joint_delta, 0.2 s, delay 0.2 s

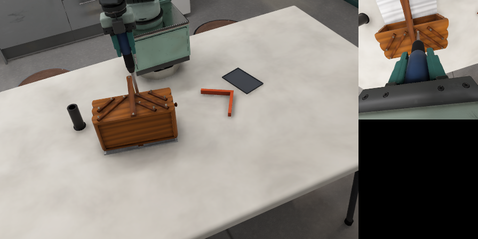R joints 17 6 -11 125 7 46 -19, 326 -182 338, 9 3 -100, 22 97 5, 34. Camera 1240 -337 920, -67 22 -70, 39 92 -8

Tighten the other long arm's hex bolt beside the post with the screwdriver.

R499491500512498496501467
